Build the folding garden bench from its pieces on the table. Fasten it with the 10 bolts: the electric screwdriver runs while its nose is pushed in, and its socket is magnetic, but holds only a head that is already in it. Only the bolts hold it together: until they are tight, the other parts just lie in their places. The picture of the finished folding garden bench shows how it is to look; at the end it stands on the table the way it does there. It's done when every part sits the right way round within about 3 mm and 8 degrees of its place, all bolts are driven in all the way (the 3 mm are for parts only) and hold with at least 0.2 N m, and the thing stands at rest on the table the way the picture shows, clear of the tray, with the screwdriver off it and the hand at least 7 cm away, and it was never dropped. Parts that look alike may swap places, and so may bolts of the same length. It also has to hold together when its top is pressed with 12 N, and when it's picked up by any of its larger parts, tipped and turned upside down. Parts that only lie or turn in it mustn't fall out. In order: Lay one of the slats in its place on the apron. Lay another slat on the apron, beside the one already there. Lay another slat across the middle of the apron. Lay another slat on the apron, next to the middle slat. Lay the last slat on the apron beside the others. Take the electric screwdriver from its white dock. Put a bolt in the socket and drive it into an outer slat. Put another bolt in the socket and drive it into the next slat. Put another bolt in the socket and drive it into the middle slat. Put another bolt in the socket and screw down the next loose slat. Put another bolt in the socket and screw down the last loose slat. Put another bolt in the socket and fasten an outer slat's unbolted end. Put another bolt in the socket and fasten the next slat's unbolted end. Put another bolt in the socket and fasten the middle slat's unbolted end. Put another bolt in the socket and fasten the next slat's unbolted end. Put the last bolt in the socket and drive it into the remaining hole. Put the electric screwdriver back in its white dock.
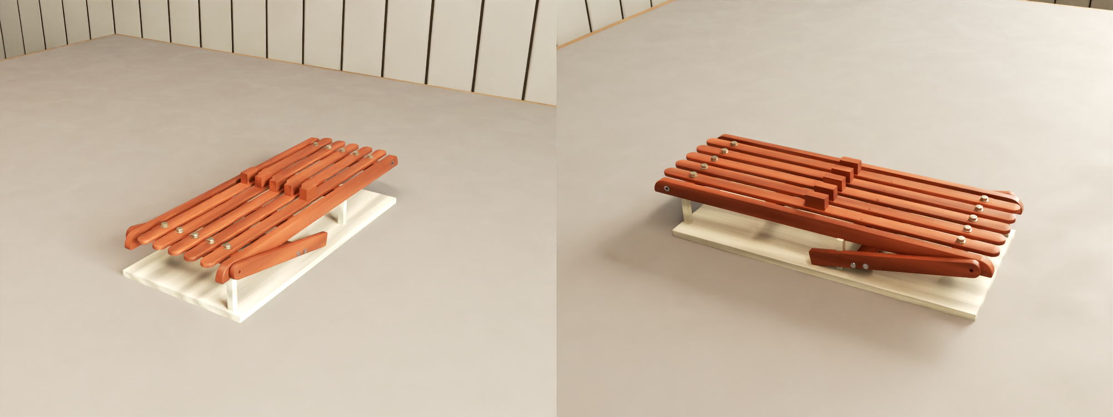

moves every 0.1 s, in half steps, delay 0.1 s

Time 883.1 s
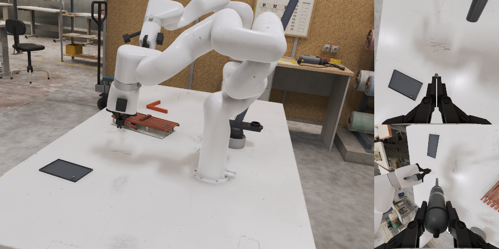C520 R466562589493576435508565575036e563508680 L458609537486593534599513503001e564519492

L532486558521510505500
L520484542512506502500
L509486523506504501500
L504492512
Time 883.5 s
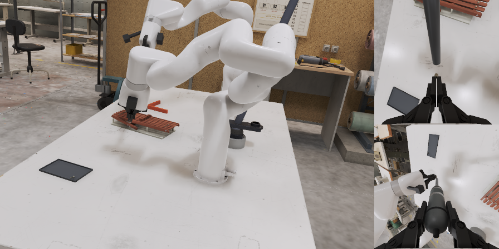C520 R466562589493576435508565575036e563508680 L463606547486589544599516499001e568524487

L501496506502500500500
hold
hold
hold
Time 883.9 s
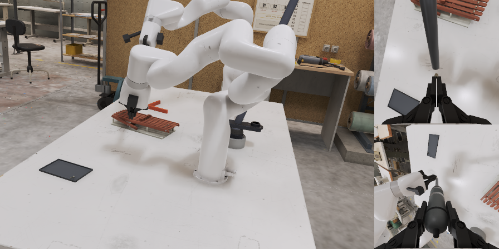C520 R466562589493576435508565575036e563508680 L463605547486588545599516500001e568524487

hold
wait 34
L501494506498502498500
L500488512497504496500
L500484514497504494500
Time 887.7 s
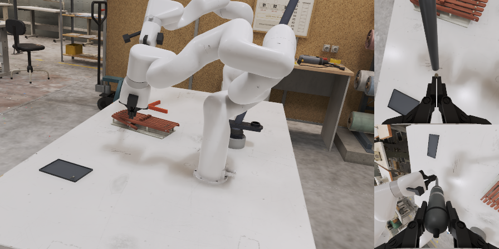C520 R466562589493576435508565576036e563508680 L463604549488589544599515498001e567523487

L500484512497504494500
L501486510
L501490506
L501494504
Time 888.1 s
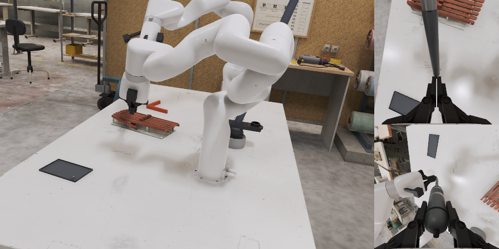C520 R466562589493576435508565576036e563508680 L463601551490590543599513496001e565522487

L499494504
hold
R500498500
hold
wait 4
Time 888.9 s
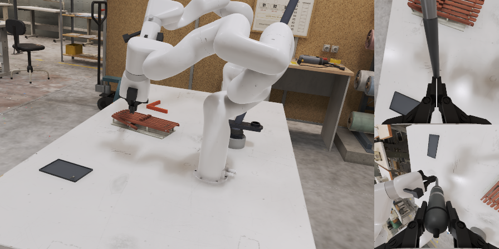C520 R466562589493576435508565575036e563508680 L463601551490590543599513496001e565522487

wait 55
L500502502500500500514
L500502502500500500504
hold
R500494502
R499492506
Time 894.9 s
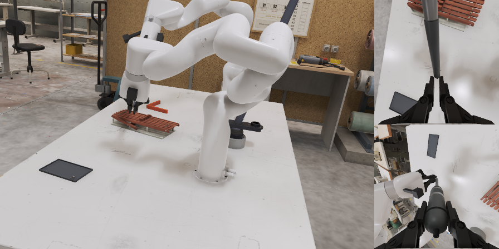C520 R466562588493576435508565576036e563508680 L463601551490590543599513496010e565522487

R504486516502500500500
R511482525508500499500
R525478537516500498500 L500502498
R539486547524500497500 L497506496502500498500
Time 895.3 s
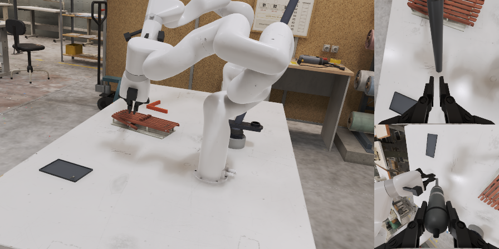C520 R468560592493579439509562578036e565507683 L463601551490590543599513496010e565522487

R552498554532500496500 L492516501504500497500
R560512554536500495500 L485528512508502497510
R566522556538498495500e526500529 L482536535513504494500
R564528552536498497500 L480536557517504494500
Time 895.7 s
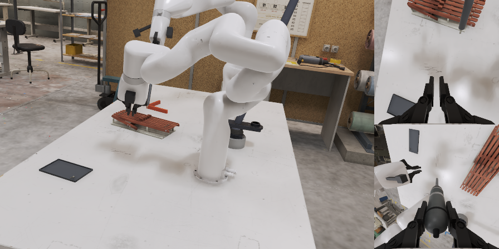C520 R481561605496593462510538592036e572507689 L460606554494587548599510495016e557519487

R561536548536500495500 L485532581519504493500
R560542542536500495500 L493526598521502491500
R553550537536500495500 L505520610523502491500
R540550527530500496500 L515518609523504493500
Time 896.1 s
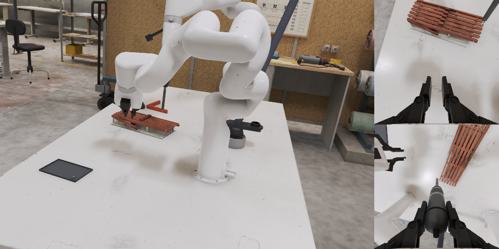C520 R492569614498599484511516598036e576507692 L458611571500581559600504494020e537516489

R527546519522500495500 L525518608521504493500e413512498
R515536510512500496500 L531518607515504494500
R506520503506498499500 L538522604510504497500
R504510499 L544528603506504499500
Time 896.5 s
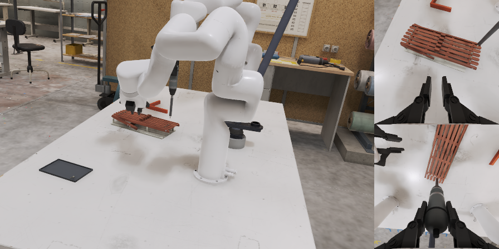C520 R497577617500600498511502599036e575507690 L463615594507572569600500490020e519518492

L546536589504502499500
R500500500 L548542574502502502500
L544544555500502502500
L533540534500502500500
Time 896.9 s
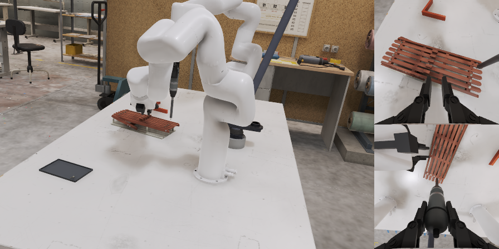C520 R497578617500600498510502599036e575507690 L472623611509571570599500488020e501523499

L519528518
L509518507
L503512504
L500512500
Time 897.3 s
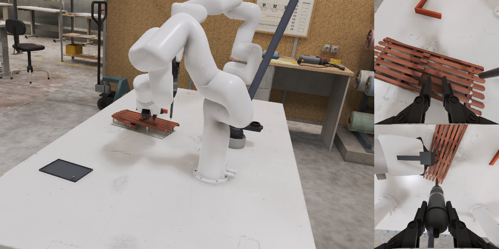C520 R497579617500600499510501599036e575507690 L476629614509570570599499487020e495527500

L500510500
L500510500
L502510500
L500508498
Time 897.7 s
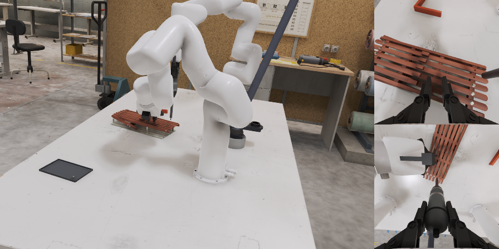C520 R497578617500600498510502599036e575507690 L476631614509570570599500487020e492529501

L504508499
L506512497
L505514495
hold
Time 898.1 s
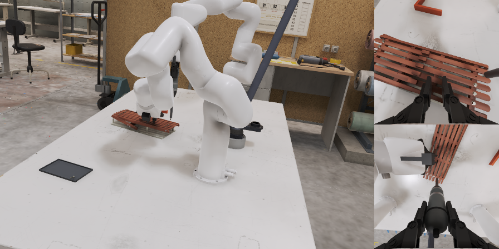C520 R497578617500600498510502599036e575507690 L476632614508570571599501487020e492530500

hold
L505512495498500498500
hold
hold
